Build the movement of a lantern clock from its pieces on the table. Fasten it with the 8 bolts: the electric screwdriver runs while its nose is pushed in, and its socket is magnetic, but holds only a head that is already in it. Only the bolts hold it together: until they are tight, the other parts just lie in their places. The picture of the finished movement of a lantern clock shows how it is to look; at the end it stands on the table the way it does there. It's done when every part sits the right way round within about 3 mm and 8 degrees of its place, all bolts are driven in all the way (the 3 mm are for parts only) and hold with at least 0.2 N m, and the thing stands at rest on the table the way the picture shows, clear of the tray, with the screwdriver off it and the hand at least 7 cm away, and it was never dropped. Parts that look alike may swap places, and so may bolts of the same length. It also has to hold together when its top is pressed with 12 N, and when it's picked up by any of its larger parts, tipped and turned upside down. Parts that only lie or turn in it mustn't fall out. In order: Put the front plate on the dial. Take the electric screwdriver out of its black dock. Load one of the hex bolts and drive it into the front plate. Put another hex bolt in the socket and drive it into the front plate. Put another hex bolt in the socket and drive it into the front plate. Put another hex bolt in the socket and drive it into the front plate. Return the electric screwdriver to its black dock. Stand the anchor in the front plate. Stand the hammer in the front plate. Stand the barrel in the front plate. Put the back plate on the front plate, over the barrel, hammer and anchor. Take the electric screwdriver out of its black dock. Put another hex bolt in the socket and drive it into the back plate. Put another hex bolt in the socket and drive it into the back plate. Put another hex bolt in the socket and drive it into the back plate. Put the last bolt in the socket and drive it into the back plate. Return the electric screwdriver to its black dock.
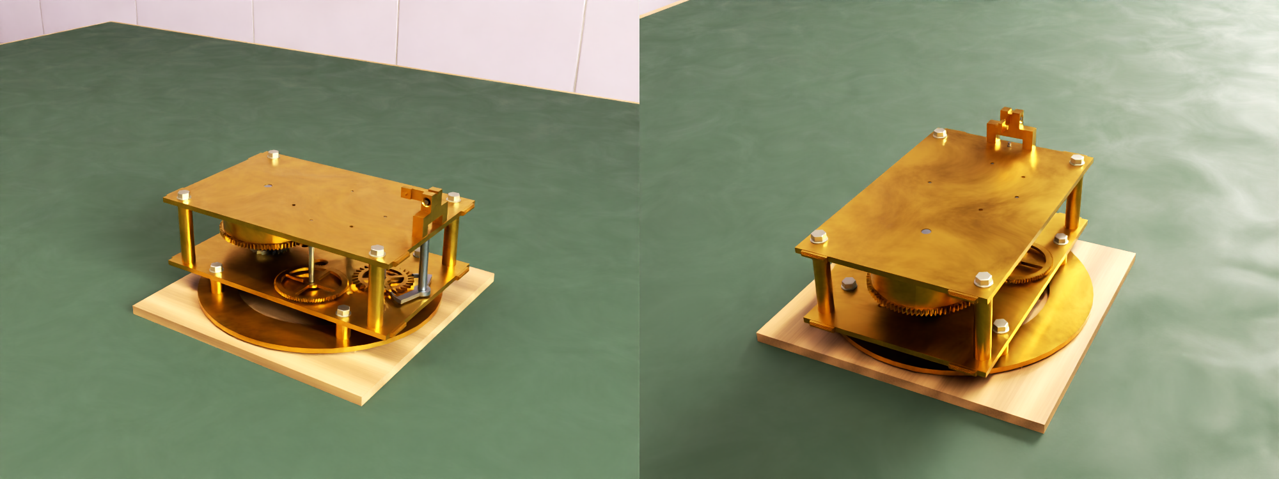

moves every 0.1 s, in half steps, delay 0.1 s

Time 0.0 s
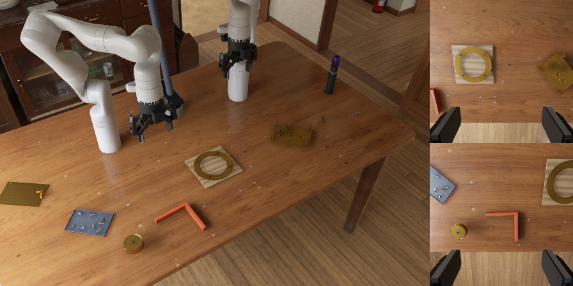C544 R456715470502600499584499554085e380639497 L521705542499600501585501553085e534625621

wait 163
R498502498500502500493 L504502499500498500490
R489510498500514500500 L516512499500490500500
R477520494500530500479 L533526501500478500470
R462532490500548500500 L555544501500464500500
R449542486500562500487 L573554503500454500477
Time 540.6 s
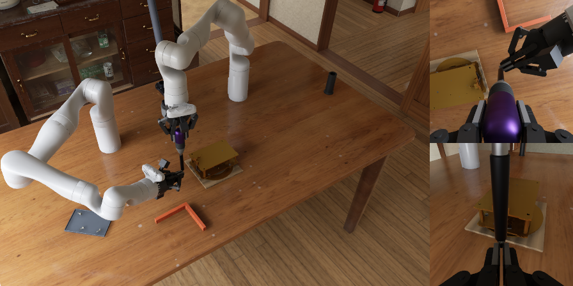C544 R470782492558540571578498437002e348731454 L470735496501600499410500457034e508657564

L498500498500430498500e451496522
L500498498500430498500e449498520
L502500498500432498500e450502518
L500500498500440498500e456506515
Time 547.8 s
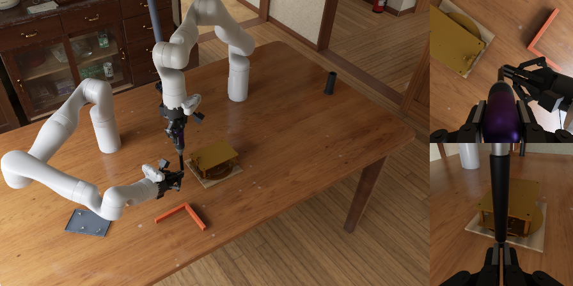C544 R470782492558540571578498438002e348731454 L469735495502600500463501407034e494658568

L500504502500510500500
L500504502500526500500
L500504502500546500500e517498493
L500504502500560502500e534496486
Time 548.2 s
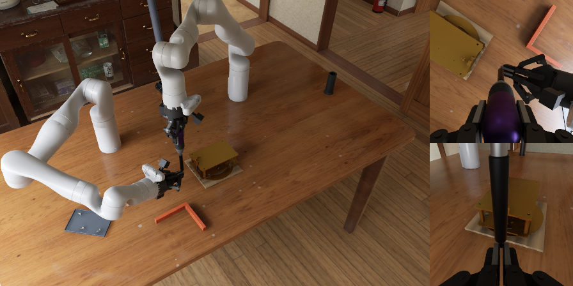C544 R470782492558540571578498438002e348731454 L469735495502600499451500413034e496657569

L500504502500568502500e544498483
L500502502500570502500e547500480
L500502502500570500500e551504478
L502504502500570500500e551508476
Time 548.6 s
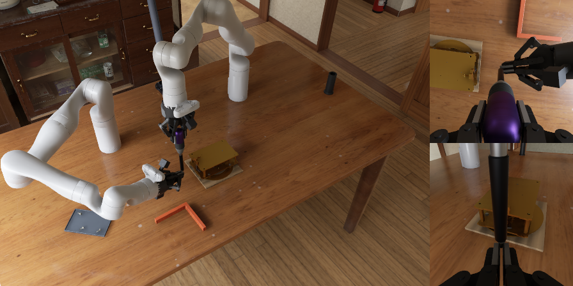C544 R470782492558541571578498438002e349731454 L469735496502600498415501447034e505656565

L502504502502570502500e549512474
L502502502502568502500e546518470
L502504500502562502500e542520473
L500502500500540502500
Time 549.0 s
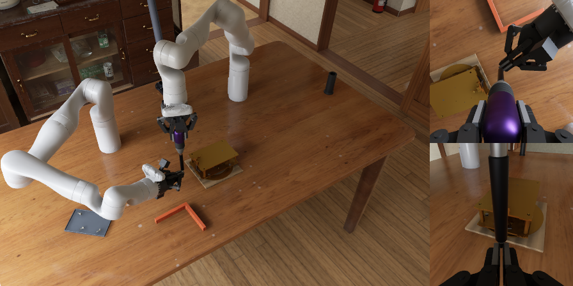C544 R470782492558540571578498438002e349731454 L470735496501600498400501495034e514659560

hold
hold
hold
hold
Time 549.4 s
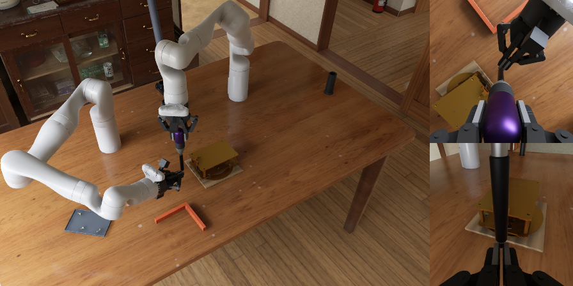C544 R470782492558540571578498438002e348731454 L470735496501600498400501507034e515660560

hold
hold
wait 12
L498498500
L498494500
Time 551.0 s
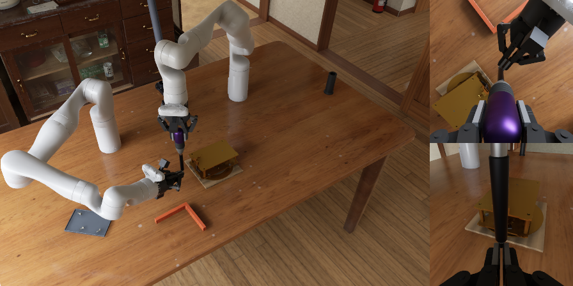C544 R470782492558540571578498438002e348731454 L470735496501600498400501506034e515660560

L498494500
hold
hold
L500498500
L502500500
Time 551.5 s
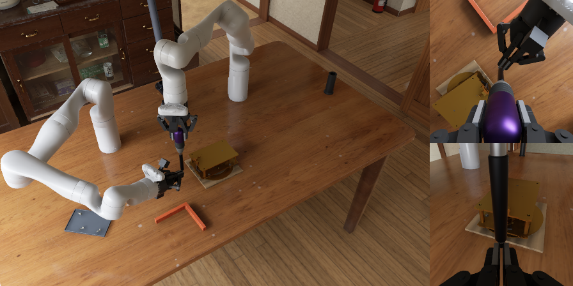C544 R470782492558540571578498438002e348731454 L470735496500600498400501507034e515659560

L504502497
hold
L500504500
L500504500500488500500
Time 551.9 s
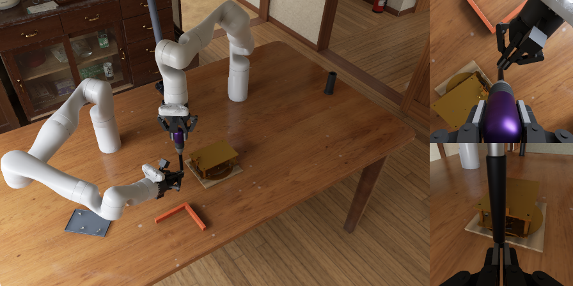C544 R470782492558540571578498437002e348731454 L470735496500600498400500507034e516660560

L500504500500474500500
L500504500500456500500e485496506
L500504500500442498500e470490515
L500504500502432498500e459488521
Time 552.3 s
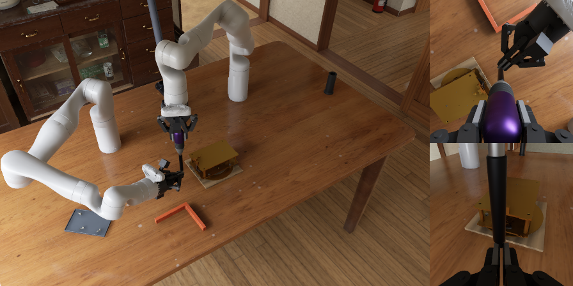C544 R470782493558540571578498437002e348731454 L470735496500600498402500483034e513658561

L500502498500430500500e451490524
L500504498500428498500e449492522
L498504498500428498500e449498520
L498502498500430498500e448502518
